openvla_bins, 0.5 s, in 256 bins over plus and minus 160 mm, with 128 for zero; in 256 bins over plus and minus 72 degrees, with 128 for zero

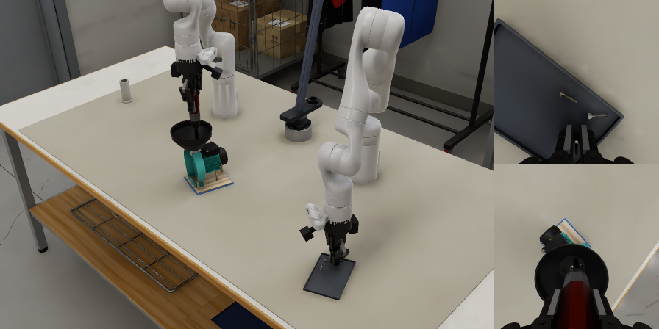R -160 -186 1749, 4 84 54, -27 53 -81, 30. L 234 245 1567, 4 84 54, -23 -52 82, 6. Camera 1095, -4 -84 -54

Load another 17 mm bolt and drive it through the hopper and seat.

128 128 128 128 128 128 57 126 123 122 128 128 128 11
